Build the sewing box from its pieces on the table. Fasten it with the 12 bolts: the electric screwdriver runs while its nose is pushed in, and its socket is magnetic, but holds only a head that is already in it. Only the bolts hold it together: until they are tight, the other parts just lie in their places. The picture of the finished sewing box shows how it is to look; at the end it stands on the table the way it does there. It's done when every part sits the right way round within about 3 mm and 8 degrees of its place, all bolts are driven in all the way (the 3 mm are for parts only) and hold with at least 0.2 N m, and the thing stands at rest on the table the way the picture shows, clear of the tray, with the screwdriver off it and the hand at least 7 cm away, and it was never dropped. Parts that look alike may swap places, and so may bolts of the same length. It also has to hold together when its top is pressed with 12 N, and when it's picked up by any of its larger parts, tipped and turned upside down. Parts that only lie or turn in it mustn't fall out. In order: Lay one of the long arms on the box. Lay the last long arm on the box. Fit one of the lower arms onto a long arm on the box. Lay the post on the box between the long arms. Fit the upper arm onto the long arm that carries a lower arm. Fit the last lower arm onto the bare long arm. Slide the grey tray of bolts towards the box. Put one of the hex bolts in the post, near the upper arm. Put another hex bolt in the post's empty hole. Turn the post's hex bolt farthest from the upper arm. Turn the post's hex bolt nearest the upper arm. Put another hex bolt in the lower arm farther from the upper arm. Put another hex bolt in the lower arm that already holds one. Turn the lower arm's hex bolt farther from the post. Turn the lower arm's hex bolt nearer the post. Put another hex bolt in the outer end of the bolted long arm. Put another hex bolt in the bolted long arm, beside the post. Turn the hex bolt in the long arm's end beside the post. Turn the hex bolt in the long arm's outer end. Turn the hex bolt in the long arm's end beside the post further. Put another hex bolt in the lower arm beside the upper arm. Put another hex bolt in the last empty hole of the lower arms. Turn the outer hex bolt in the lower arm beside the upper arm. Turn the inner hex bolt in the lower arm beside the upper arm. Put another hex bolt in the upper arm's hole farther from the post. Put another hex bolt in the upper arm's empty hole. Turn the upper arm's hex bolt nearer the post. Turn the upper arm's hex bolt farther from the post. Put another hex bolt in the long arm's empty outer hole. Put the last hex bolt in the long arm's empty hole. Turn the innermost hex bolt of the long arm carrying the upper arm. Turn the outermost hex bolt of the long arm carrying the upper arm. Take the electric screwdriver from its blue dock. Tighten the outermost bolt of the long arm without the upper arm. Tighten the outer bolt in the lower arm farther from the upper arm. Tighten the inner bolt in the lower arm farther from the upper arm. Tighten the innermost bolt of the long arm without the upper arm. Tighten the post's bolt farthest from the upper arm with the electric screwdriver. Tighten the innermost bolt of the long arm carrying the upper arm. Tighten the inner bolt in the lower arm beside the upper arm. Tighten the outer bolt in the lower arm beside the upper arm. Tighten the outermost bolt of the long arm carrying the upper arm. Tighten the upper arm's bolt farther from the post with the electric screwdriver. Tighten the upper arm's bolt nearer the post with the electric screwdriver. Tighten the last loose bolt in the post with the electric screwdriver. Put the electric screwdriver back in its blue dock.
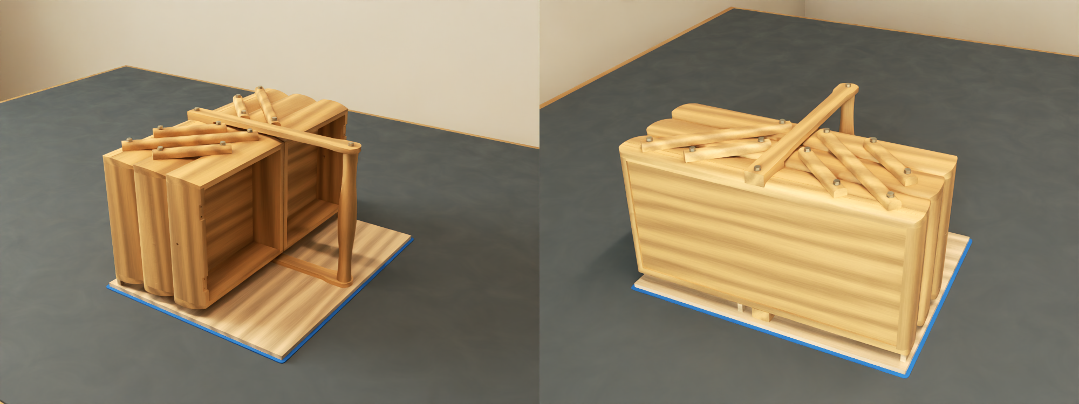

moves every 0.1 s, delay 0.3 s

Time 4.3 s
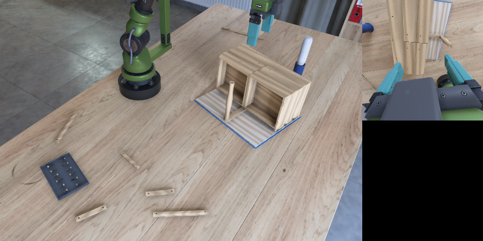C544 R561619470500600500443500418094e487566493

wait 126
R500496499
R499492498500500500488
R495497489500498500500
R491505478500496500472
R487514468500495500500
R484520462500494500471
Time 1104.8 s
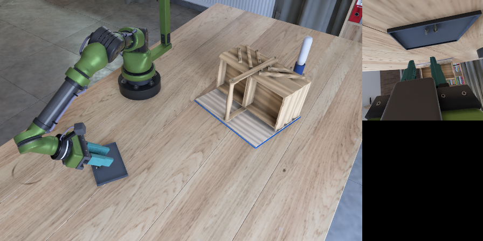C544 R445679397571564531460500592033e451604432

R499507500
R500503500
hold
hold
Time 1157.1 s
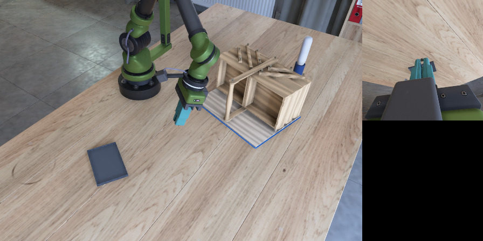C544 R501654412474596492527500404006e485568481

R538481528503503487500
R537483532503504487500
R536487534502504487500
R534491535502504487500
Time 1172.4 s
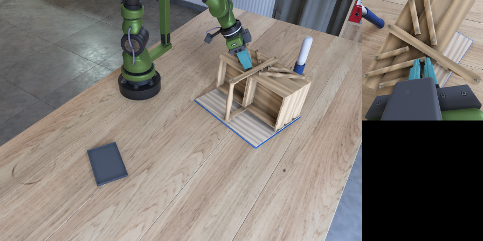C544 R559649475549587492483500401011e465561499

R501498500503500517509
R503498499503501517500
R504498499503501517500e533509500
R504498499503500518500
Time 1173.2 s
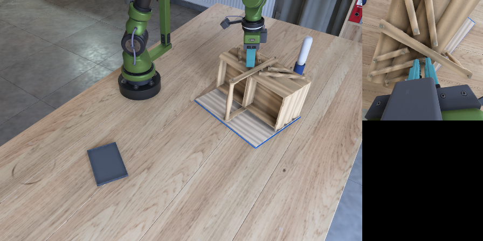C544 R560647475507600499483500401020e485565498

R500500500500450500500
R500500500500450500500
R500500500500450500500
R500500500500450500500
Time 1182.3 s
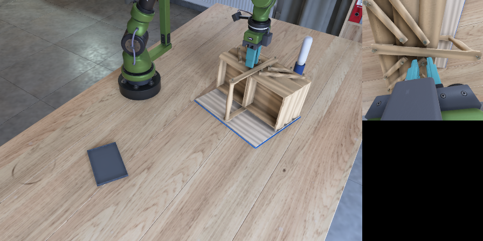C544 R561647475500600500449500414020e489567497

R499500500500447500500
R500500501500447500500
R500499500500447500500
R500499500500448500500
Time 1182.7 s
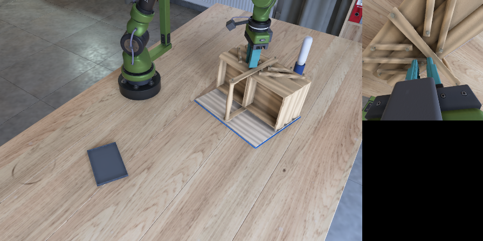C544 R561647475500600500524500403020e489567495

R501500500500448500500
R501500500500447500500
R500500500500447500500
R500500500500448500500
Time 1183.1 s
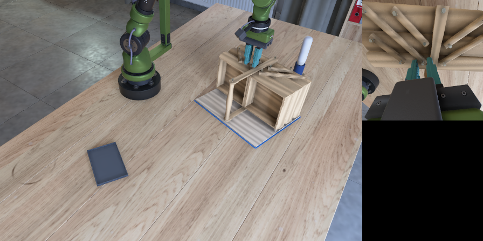C544 R561647475500600500585500448020e488567493

R500500500500448500500
R500500500500463500500
R500500500500484499500
hold
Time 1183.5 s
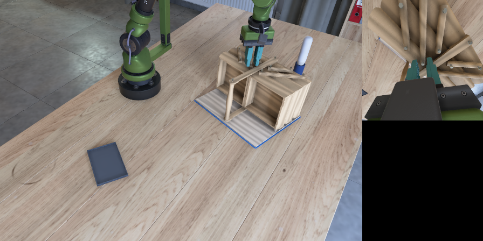C544 R561647475500600500597500522020e488567490

R500500500500500500500
hold
hold
hold
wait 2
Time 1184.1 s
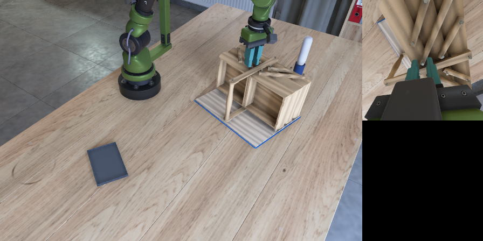C544 R561647475500600500589500545020e487567490

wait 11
R500500501500500500480
hold
hold
hold
hold
hold
hold
R500500500500514500500
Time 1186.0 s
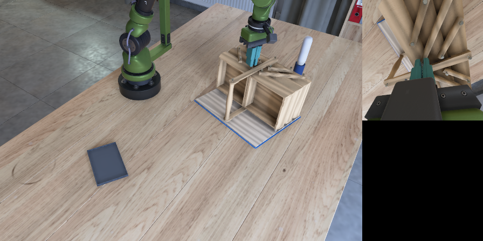C544 R561647475500600500589500545006e487567490

R500501500500536500500
R500501500500550500500e502500508
R500501500500554500500
R500501500500555500500
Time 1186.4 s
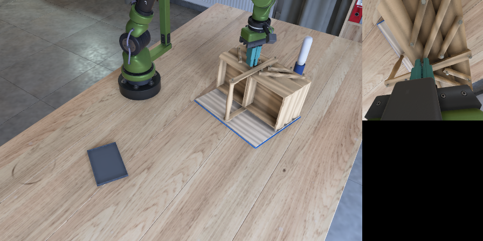C544 R561647475500600500593500538006e487567490

R500501500500555500500
R500501500500555500500
R500502500501555500500
R500502500501555500500
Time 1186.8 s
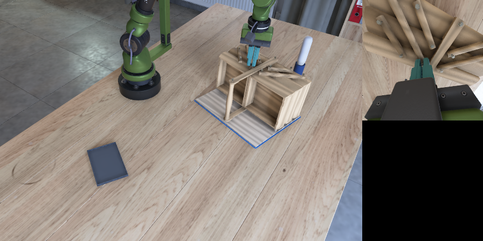C544 R561647475500600500593500463006e488567493

R500501500501555500500
R500501500500555500500
R500501501500556500500
R499500501500556500500
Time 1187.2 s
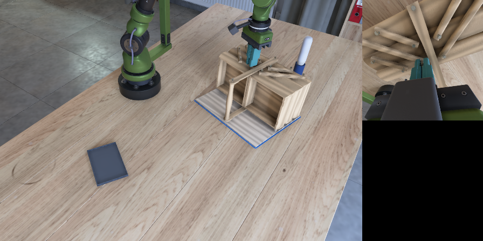C544 R561647475500600500537500407006e489567494

R499499501501555500500
R500499501501555500500
R500499501501555500500
R500499501500555500500
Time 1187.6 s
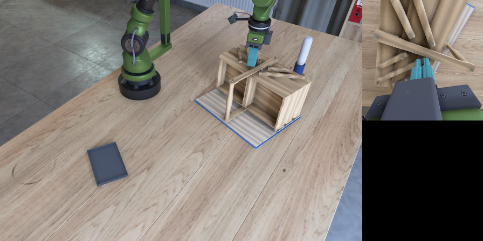C544 R561647475500600499457499410006e489567496

R500499501500555500500
R500499501501541500500
R500499500501519499500
hold
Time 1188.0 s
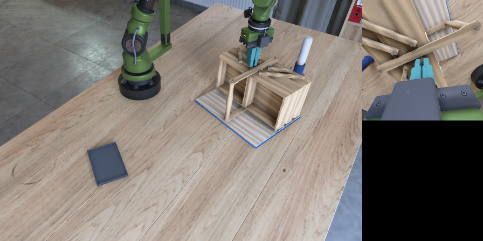C544 R561647475500600500405500469006e490567498

R500499501500500500500
hold
hold
hold
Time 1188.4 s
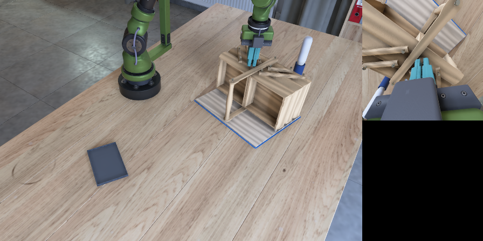C544 R561647475500600501400500506006e490567499

hold
hold
hold
hold
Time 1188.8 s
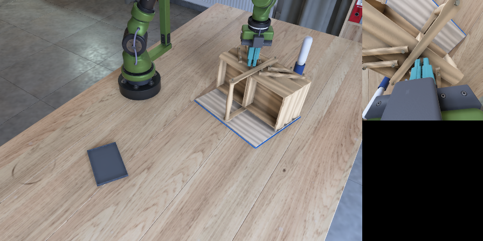C544 R561647475500600500400500506006e490567499

R501498501
hold
hold
hold
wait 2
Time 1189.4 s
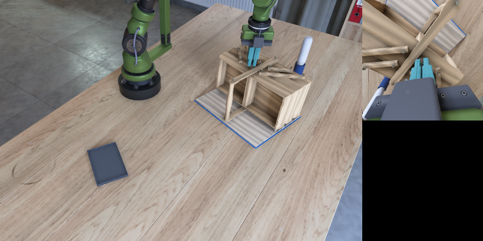C544 R561647475500600500400500506006e490567499

hold
hold
R500498501501500500514
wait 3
R500500499
hold
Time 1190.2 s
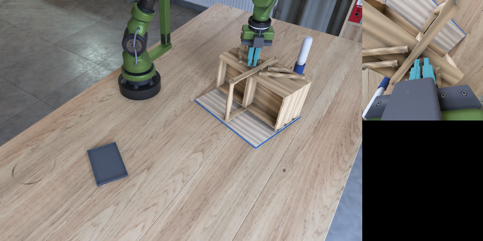C544 R561647475500600501400499506015e490567499

hold
hold
hold
hold
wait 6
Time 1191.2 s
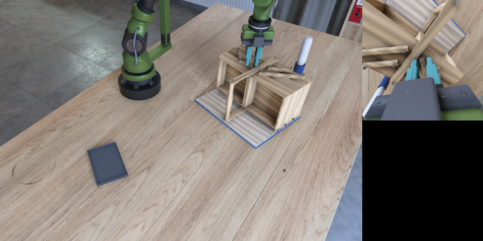C544 R561646475500600501400499506020e490567499

hold
R500498500
R500494501
R500491504500497500500
R501490508500492500500
R501493513500488500500
R500496517500485500500
R500499518500482500500
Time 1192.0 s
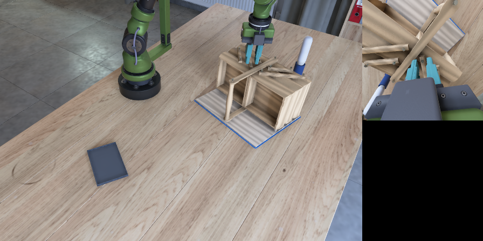C544 R561644476499600501400499504020e489567499

R501500518500482500500
R502500519500482500500
R502500519500482500500
R501501519500482500500
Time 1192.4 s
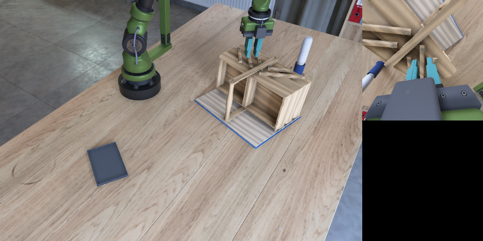C544 R561642482500600501402500482020e488566500

R501501519500483500500
R502501519500483500500
R502501518500482500500
R502501518500482500500
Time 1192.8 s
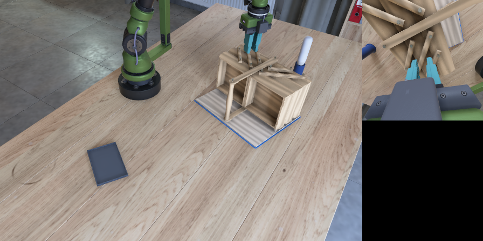C544 R562642490499600501410500457020e487566501

R502500519500482500500
R501500519500482500500
R501501518500482500500e501501507
R501503517500484500500
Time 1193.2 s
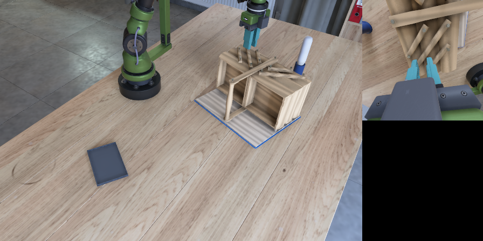C544 R562643498499600500424500435020e487566503

R501506514500487500500
R501509509500491500500
R501510504
R500508500500489500500
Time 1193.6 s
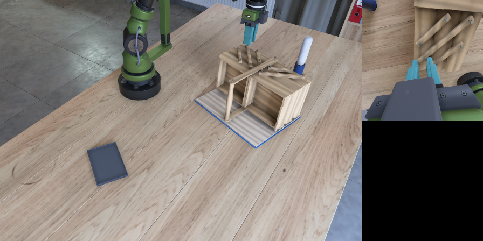C544 R563643506499600500443500418020e488566505

R500503499500470500500
R500500499500456500500
R500499500500452500500
R500500500500451500500
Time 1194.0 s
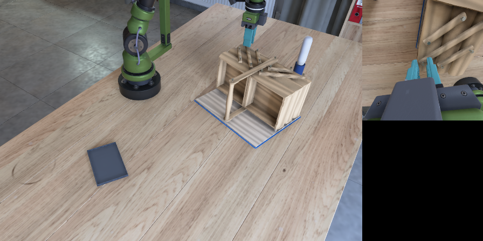C544 R563647509499600500455500411020e489567505

R500500500500451500500
R500500500500451500500
R500500500500451500500
R500500500500451500500
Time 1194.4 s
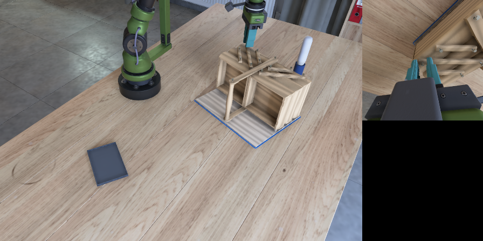C544 R563647508500600500522500402020e489567503

R500500500500451500500
R500500500499451500500
R500500500499451500500
R500500500500451500500
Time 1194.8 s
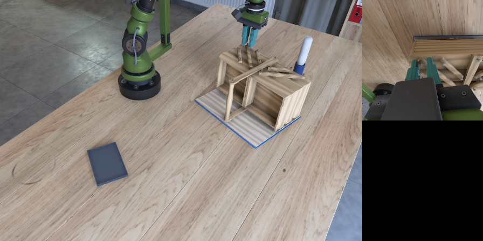C544 R563647508500600500581500441020e489567501

R500500500500451500500
R500500500500451500500
R500500500500451500500
R500500500500462500500
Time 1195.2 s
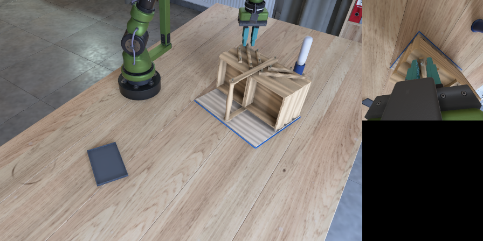C544 R563647508500600500600500510020e489567499

R500500500500481500500
hold
hold
hold
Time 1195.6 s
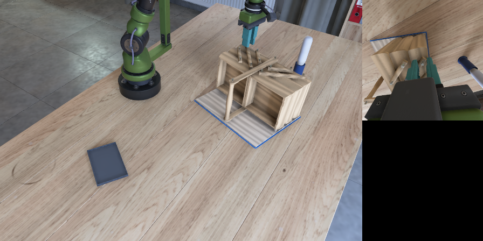C544 R563647508500600500572500569020e489567497

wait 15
R499500500500500500480
hold
hold
hold
hold
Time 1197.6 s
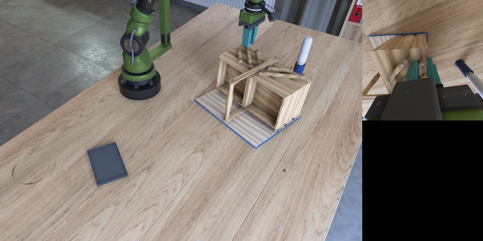C544 R563647508500600500569500572020e489567497

hold
R500500501500502500500
R500501500500519500500
R500501500500539500500
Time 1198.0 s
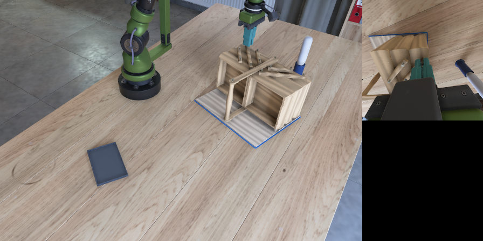C544 R563647508500600500569500572006e489567497

R500501500500550500500
R500501501500553500500
R500501501500553500500
R501501501500553500500
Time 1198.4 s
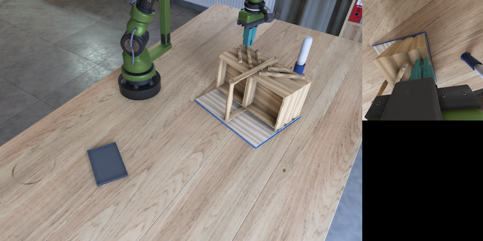C544 R563647508500600500587500550006e489567498

R501501500501553500500
R500501500501553499500
R500501500500553499500e499500508
R500501501500552500500
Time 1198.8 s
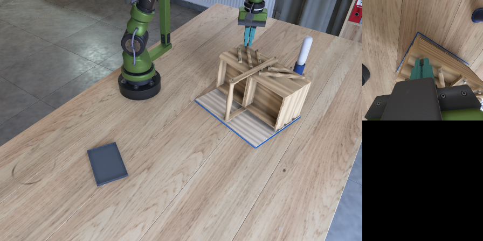C544 R563647509500600499597500475006e489567500

R500500501500552500500
R500500500501553500500
R500501500501553500500
R500501500500553500500
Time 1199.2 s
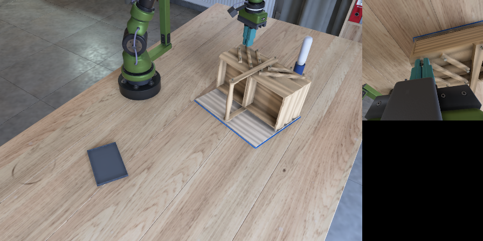C544 R563647508500600499551500414006e489567503

R500501500500553500500
R500501500500553500500
R500501500500552500500
R500501500500552500500
